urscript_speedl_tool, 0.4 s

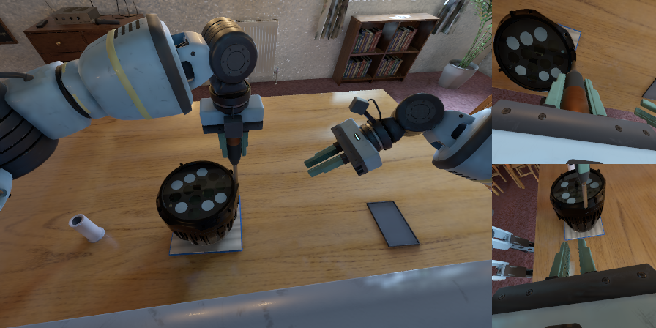R 150 361 305, -80 59 -10, -13 0 99, 16. L -26 329 327, 0 100 1, 99 0 12, 30. Base. Camera 630, 0 75 66, 100 0 0

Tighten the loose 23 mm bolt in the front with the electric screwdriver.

speedl(in_tool([0.000, 0.000, 0.000, 0.00, 0.00, 0.00]), a=5) # right
rq_move(218) # right
speedl(in_tool([-0.001, -0.002, 0.002, 0.00, 0.00, 0.00]), a=5) # left
rq_move(253) # left
set_base([0.000, 0.000, 0.000])
